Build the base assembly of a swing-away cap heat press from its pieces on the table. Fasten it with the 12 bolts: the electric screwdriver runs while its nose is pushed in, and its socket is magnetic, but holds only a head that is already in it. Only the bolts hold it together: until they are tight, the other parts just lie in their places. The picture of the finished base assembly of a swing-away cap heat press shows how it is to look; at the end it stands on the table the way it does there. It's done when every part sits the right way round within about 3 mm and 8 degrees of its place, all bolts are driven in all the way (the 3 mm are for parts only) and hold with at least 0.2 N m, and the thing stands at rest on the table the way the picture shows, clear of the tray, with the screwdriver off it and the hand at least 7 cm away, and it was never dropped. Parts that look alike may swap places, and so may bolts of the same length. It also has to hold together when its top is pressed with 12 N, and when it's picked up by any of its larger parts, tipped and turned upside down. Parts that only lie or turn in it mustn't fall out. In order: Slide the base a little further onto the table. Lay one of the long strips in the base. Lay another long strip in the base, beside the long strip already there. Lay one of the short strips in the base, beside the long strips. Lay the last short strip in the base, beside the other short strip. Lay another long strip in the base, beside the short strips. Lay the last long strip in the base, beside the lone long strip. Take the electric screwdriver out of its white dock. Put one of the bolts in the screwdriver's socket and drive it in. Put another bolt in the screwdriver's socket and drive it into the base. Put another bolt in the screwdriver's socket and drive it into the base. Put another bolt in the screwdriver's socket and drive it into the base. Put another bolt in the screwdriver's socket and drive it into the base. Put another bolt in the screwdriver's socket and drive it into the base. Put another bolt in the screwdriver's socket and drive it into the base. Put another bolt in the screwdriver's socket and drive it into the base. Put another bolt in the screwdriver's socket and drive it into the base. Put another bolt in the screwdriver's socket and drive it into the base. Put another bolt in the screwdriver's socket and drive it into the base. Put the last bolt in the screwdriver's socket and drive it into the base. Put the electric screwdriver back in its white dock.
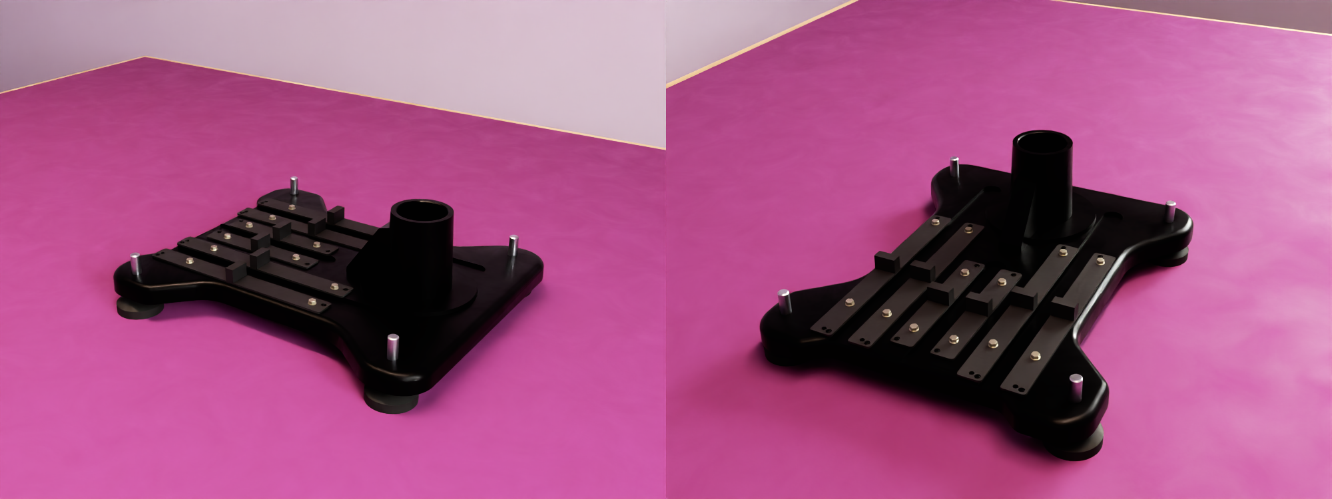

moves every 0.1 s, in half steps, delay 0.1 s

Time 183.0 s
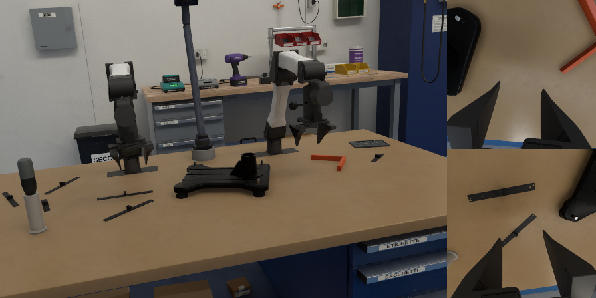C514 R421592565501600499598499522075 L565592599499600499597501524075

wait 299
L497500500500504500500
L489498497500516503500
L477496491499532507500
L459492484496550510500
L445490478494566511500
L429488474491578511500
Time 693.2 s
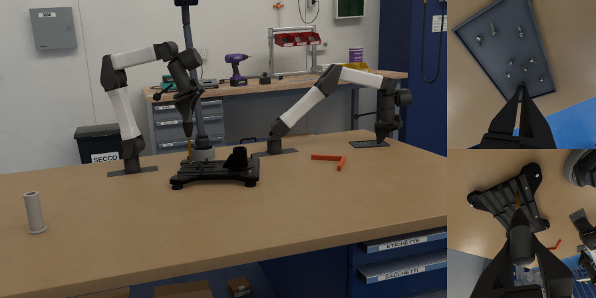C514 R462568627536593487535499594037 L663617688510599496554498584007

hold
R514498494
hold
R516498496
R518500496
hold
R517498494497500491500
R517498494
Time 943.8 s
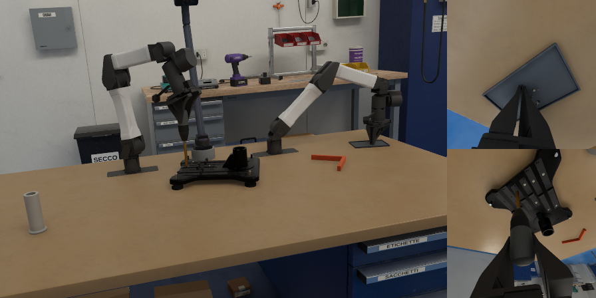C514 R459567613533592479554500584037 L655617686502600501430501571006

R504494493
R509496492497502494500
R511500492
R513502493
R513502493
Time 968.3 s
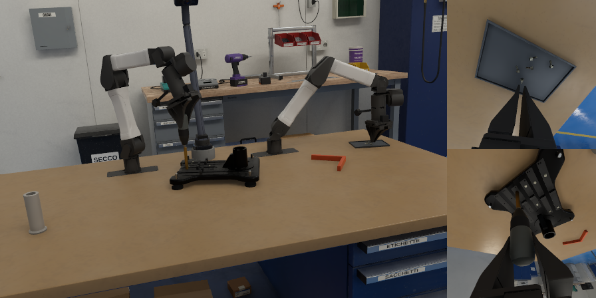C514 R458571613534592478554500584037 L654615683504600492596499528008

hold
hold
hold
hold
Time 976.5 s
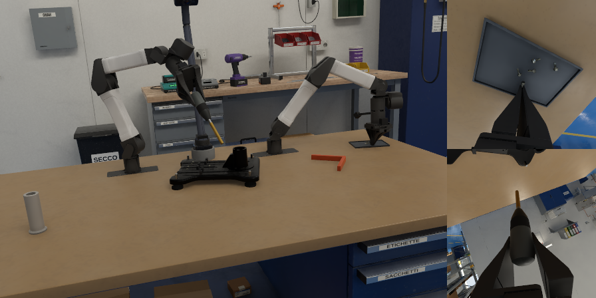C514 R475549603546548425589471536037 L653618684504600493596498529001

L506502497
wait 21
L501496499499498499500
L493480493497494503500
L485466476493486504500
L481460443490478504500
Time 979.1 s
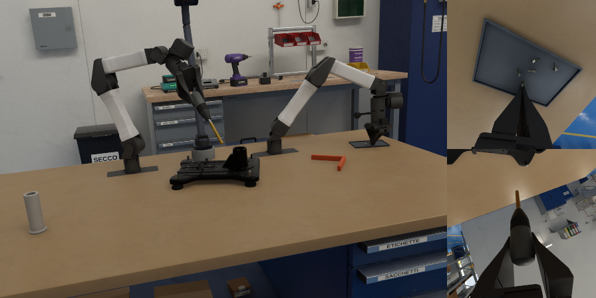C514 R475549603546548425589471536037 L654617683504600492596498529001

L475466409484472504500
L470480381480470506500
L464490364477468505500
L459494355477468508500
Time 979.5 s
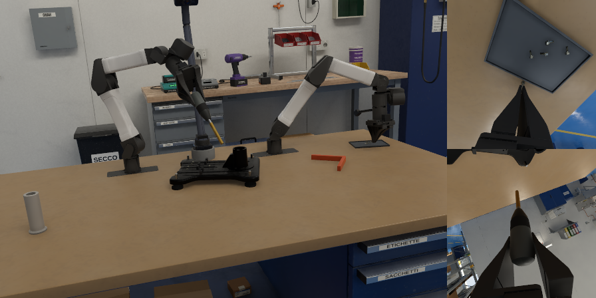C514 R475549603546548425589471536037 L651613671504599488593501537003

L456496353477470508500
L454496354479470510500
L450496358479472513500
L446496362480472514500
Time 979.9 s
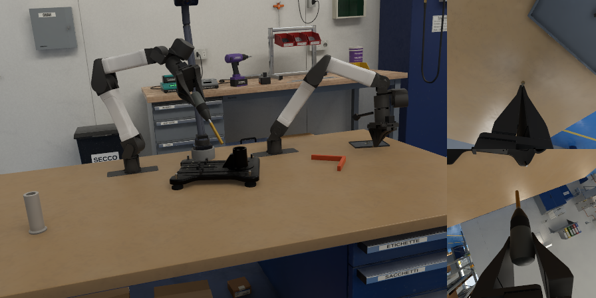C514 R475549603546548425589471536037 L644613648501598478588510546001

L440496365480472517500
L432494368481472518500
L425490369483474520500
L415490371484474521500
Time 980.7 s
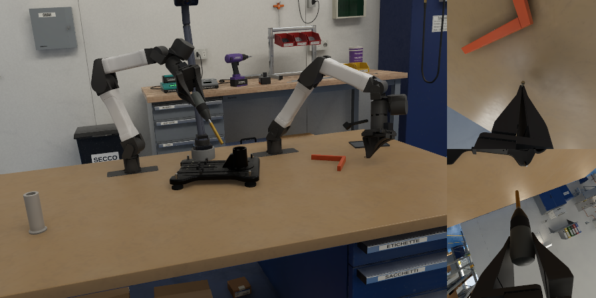C514 R475549603546548425589471536037 L622612614489594467577529557001

L389472390490476530500
L381470396493476530500
L376470403496476532500
L373472409497478534500
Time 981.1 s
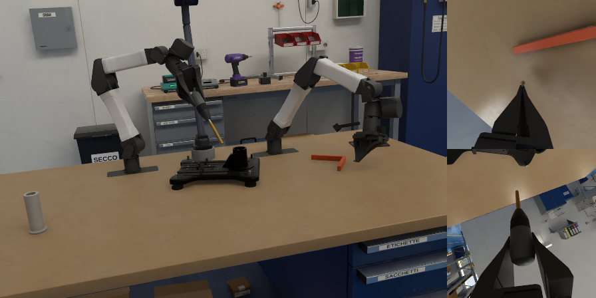C514 R475549603546548425589471536037 L603609597479590462567541561001

L372472416498478535500
L369470427501478535500
L363468435503478537500
L362466440505480537500
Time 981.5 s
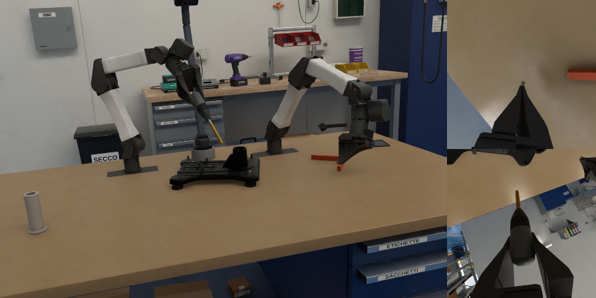C514 R475549603546548425589471536037 L587606587469587462558549565001

L360466441507480535500
L359466442508482537500
L359466448511482537500
L360468455514482537500
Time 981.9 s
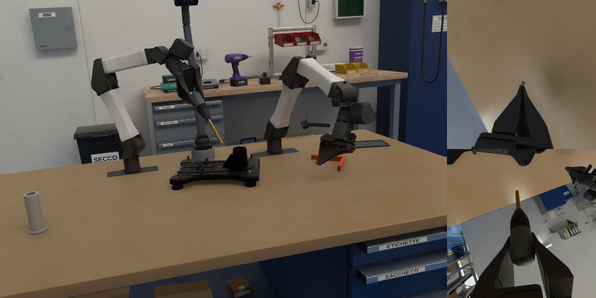C514 R475549603546548425589471536037 L563603579457583464545555571001

L360464464517482537500
L359458473520484537500
L356454479521484538500
L356454485524486538500
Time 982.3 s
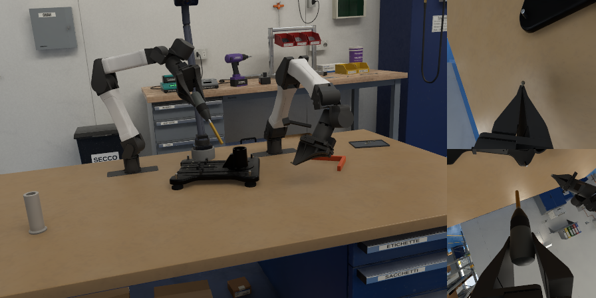C514 R475549603546548425589471536037 L542599575446578469534554577001

L354456492528486537500
L354456497531488537500
L357456506532488536500
L358458513534490534500
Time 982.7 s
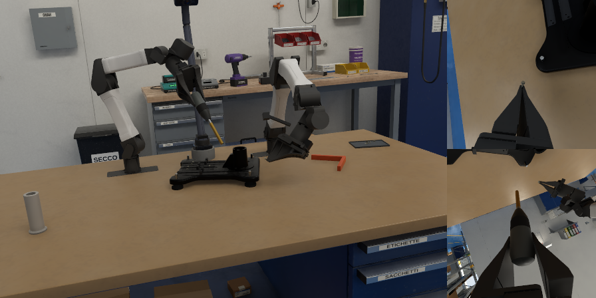C514 R475549603546548425589471536037 L523595575436573476525549583001

L367460519535494530500
L378464525532496524500
L394466529527498519500
L419468532518500513500
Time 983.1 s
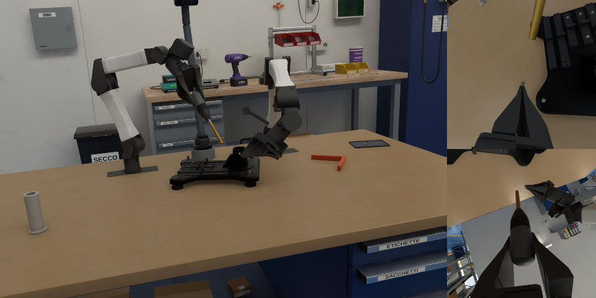C514 R475549603546548425589471536037 L503590579428568487520538590001

L445468529511502509500
L467474521504502504500
L482482513500502503500
hold
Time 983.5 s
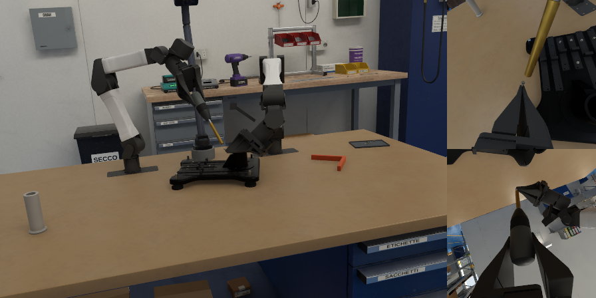C514 R475549603546548425589471536037 L494587583426566491520534592001

hold
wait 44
R509480494496502490500 L500492503499502501500
R510478493 L501490504
L501488507
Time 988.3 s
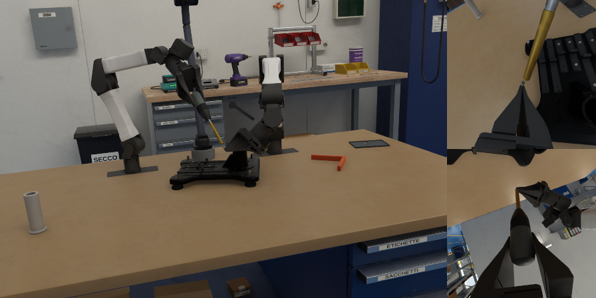C514 R475549604546548425589471536037 L494586584426566492520534592001

L499488510
R510476493494502489500 L496488510
L494490508
R510478493 L496492507501500501500
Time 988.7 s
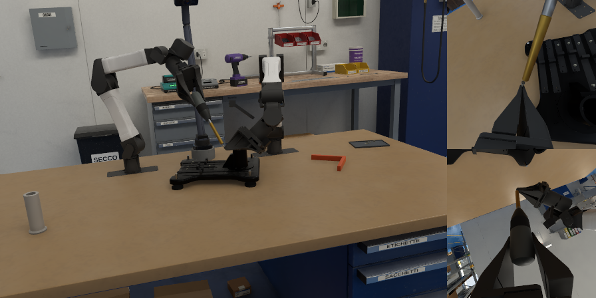C514 R475549603546548425589471536037 L494585584426566492521535591001

L496492507
L496490507501500501500
L494486506500500503500
L499486504
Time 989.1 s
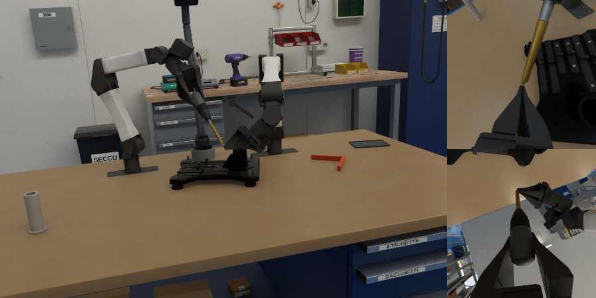C514 R475549604546548425589471536037 L494585585425566492521535591001

L503488503500500503500
L504492504
L503492506
L499492507500502503500
L494492506
L491494506
L491496506
L493498504
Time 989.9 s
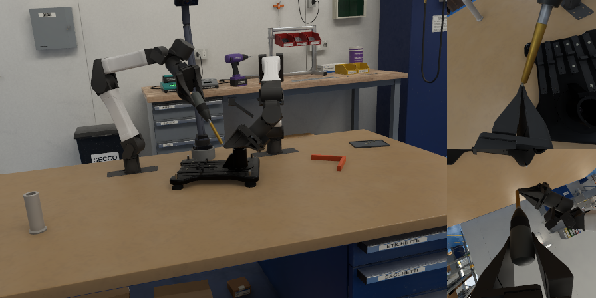C514 R475549604546548425589471536037 L494584585425566492521536591001

L493498501501500501500
hold
L499494499503500503500
L501492499500500503500
L503492500
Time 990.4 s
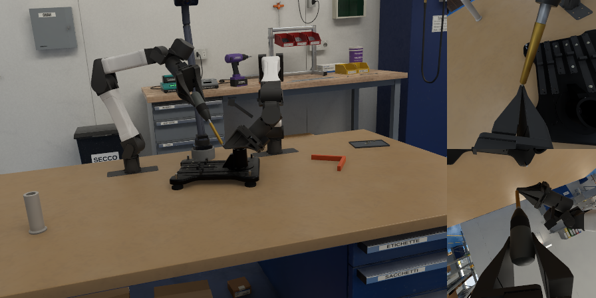C514 R475549604546548425589471536037 L493584585426566492521535591001

L503492503
L500490506499502504500
L497490506
L494490506
L493490504
L493492504
L494492503501500504500
hold
L497492503
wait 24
R516474493490494493500 L496490504
R520472494484482501500 L496486504
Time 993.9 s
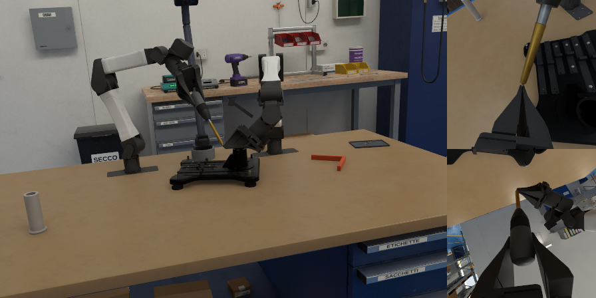C514 R475549604546548425589472537037 L493584585425566492521535591001

R521472496476466510500 L496484504499502504500
R523472497469454517500 L499484504
R524474499464444521500 L501484504
R524476502460438522500 L501484504499502504500
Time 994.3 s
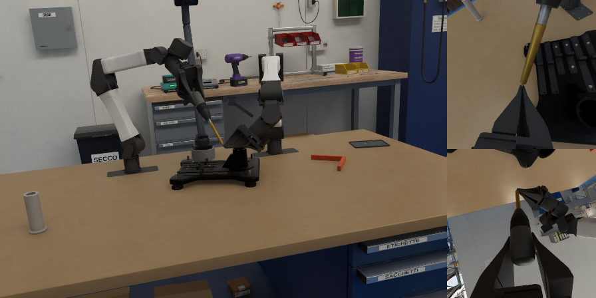C514 R475549604553547429584484552037 L494584585425566491521535591001

R524476502460436522500
R521478502459436524500 L499486504
R521478502460436525500 L494488503
R520480503460438525500 L493490501
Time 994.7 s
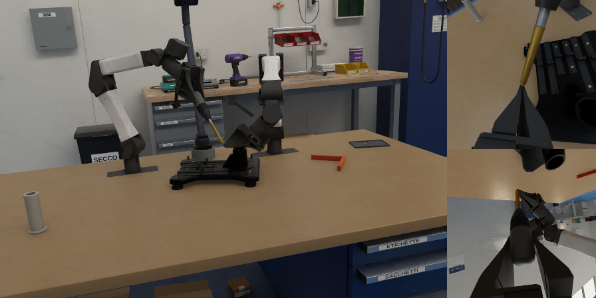C514 R475550604564546438568505573037 L494584585425566491521536591001

R516484504460436525500 L490492501
R511488506462436527500
R511490506463436528500
R511490506462436529500 L493494501
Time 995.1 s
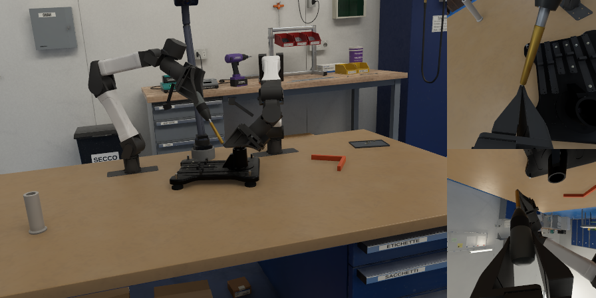C514 R475550604572549451541527587037 L493584585426566492521536591001

R510488504463440528500
R511488503466444525500
R510486499473456518500 L494494503
R510484496480470511500 L497492503
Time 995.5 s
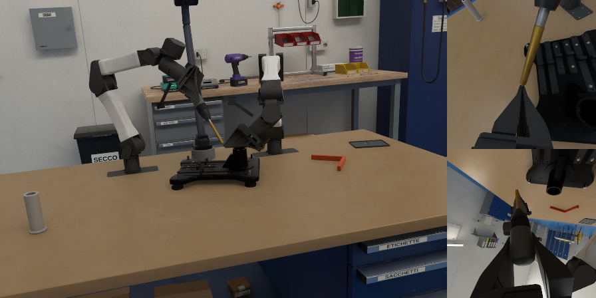C514 R475550604575553460519541589037 L493584585426566491522536591001

R510480493486484503500 L500492503
R511476492489494494500 L503492503499500504500
R511472492490498490500 L504498499499500501500
R513470493 L504506496497500497500
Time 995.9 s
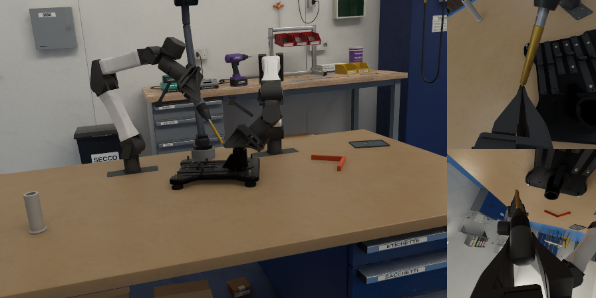C514 R475550605575555463512543589037 L494584585426566491521536591001

L506512492
R513468490492500489500 L507514490
L507516490
hold
L507516490496498493500
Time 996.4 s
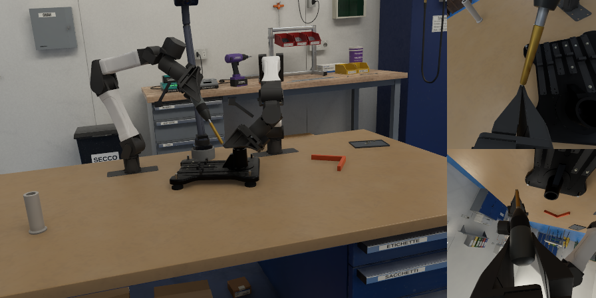C514 R475550605575555463512543589037 L494584585424565492521535591001

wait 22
L507514490496498493500
L506510492496500496500
L504506493499500499515
L503504494497500500511
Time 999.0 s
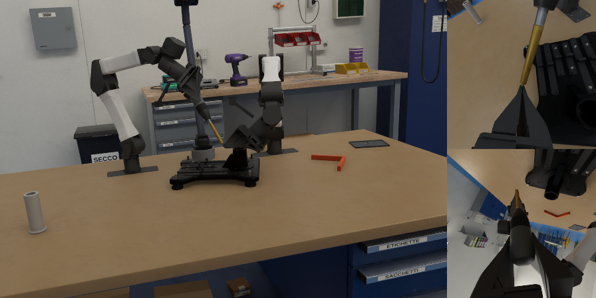C514 R475550605575555463512543589037 L494584585424564492521536591001

hold
R514470492
hold
L504506496497500497500
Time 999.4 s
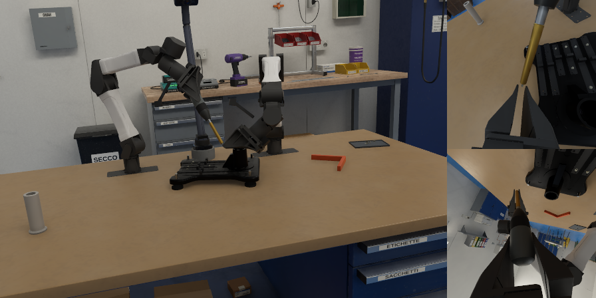C514 R475550605575555463512543589037 L494584585423564492521536591012

hold
L504506499
L507506501500502497500
hold
L508506503500502500500
L511506503
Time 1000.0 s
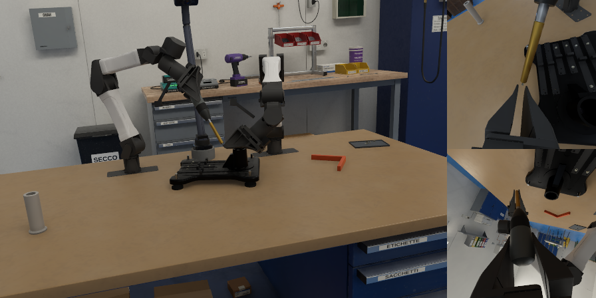C514 R475550605575555463512543589037 L495584585424564492521536591012

L514506500
L516506499
L514506494
L510502496501500501500
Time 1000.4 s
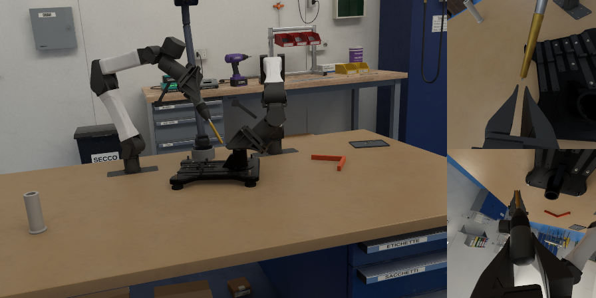C514 R475550605575555463512543589037 L497585584424564492521536591012

hold
hold
hold
L500500503
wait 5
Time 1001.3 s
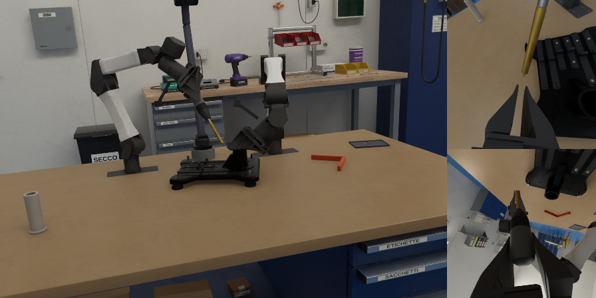C514 R475550605575555463512543589037 L497585584424564491520536591012

hold
hold
hold
hold
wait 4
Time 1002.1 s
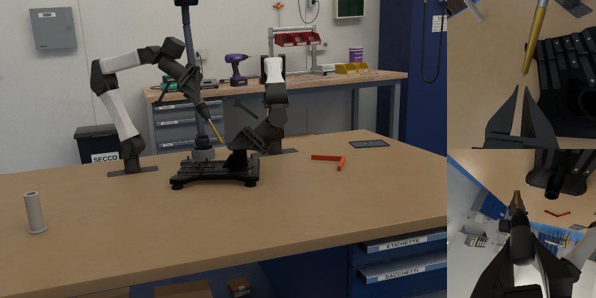C514 R475550605575555463512543589037 L497585584424564491520536591012

hold
hold
hold
hold
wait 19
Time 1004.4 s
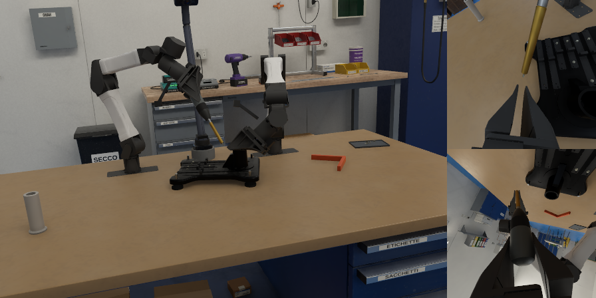C514 R475550605575555463512543589037 L497586584424564491520536591012

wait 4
R511476492494500489500 L501500501500502500500
R504490499507508496500 L510510496496504499500
R496508507523516503500 L521522490490506496500
R493522516541526513500 L550536485485506490500
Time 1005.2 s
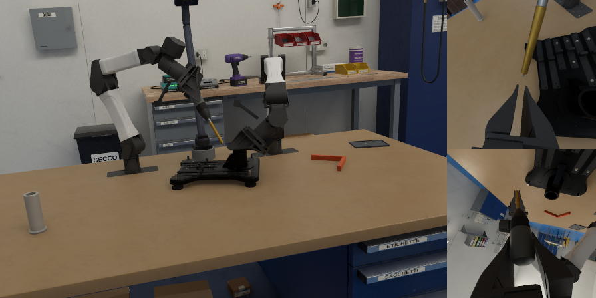C514 R475550605574556463513543590037 L498586583424565491521537591012

R489534523556536520500 L578544479479506481500
R487536527565544529500 L608546473473504476500
R487536530569550533500 L629544468472504472500
R488532531566552536500 L640538471473502470500
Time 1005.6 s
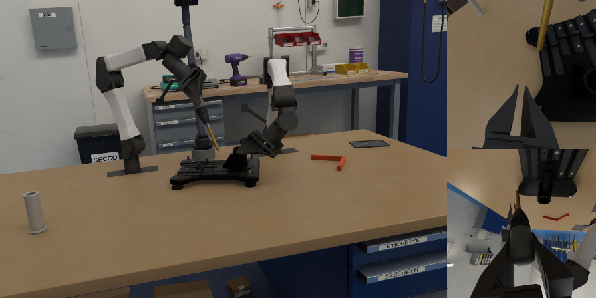C514 R475554607560573469525520595037 L511591579429569484523544587012

R490530532561552536500 L646534477475504469500
R498526527551548531500 L646534486479504467500
R508526520539540523500 L644534490482504467500
R518528510524528513500 L643536497485504467500
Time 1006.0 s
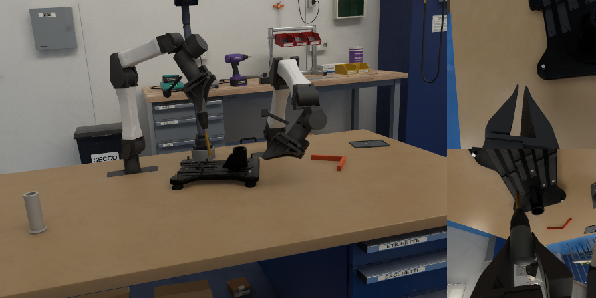C514 R476558609544587477541503591037 L530594574438574475527550582012

R524532504510514501500 L643536502486506469500
R518528502501506499500 L641534510489506469500
R511520500499502499500 L641532518489506469503
R511506497497500494500 L640530528492508469500
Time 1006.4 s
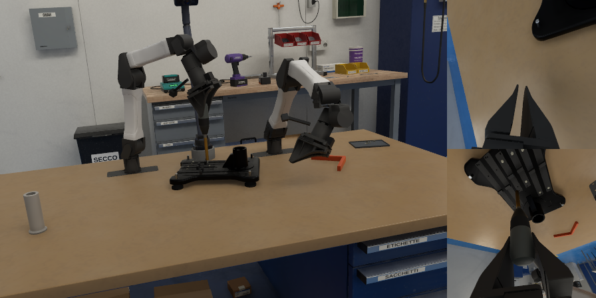C514 R477564610536592481548499588037 L552598573449580468533553579012

L638532535495508469496
L637534539496508470500
L635534543499510470500
L633532552499510470500
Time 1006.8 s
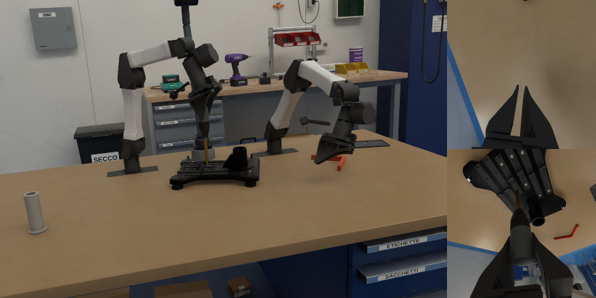C514 R478565610536592481548499588037 L573602576460584464539551577011

L631528559500510472500
L627526569503510472500
L625526573504510473500
L621524580504512473500
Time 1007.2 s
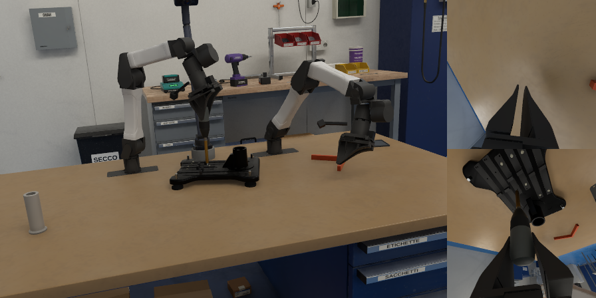C514 R478565610536591481548499588037 L593605583470588464546547576011

L618522586507512473500
L614520590509512475500
L612518594510514476500
L610518597511514477500
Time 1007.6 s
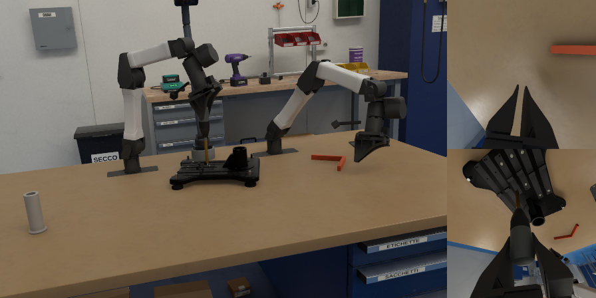C514 R478565610536591481548499588037 L610608594481592465552540576011

L605520601513514479500
L602518607514514480500
L598514611514514483500
L594512615516514485500
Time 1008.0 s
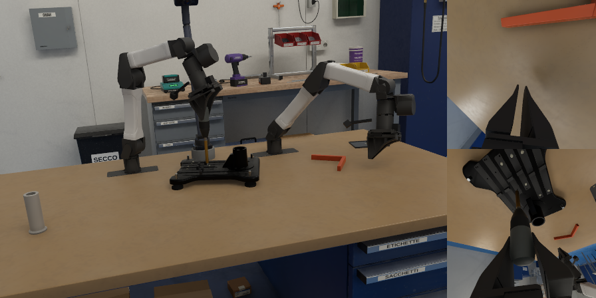C514 R478565610536591481548499588037 L627610608489595470558531576011

L588514621516514485500
L581514628517516486500
L574514632518516487500
L567514633518516490500
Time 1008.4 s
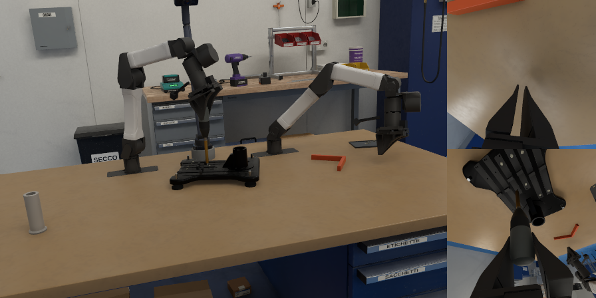C514 R478565610536591481548499588037 L642611627497597476562521575011

L561514636518516490500
L554512638520516492500
L551508640518516493500
L547506639520516494500
